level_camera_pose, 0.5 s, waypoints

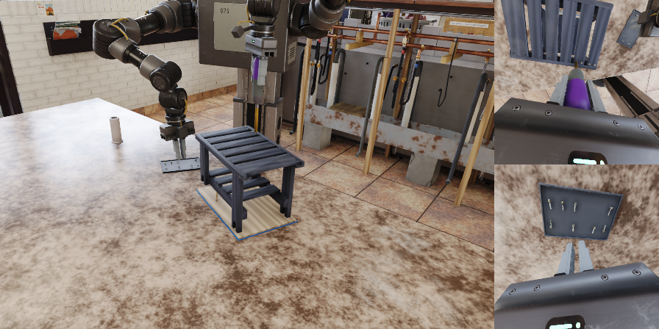R -219 562 1203, 8 100 -5, 80 -4 60, 10. L 39 254 1083, -4 100 -2, -42 0 91, 33. Base. Camera 624, 1 44 90, 100 -3 0
R445640551508600495580496560010 L510564521496600498458500591033 B500500500

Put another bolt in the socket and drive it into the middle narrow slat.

R444645551500600500593500538010 L510563521496600499458499591000
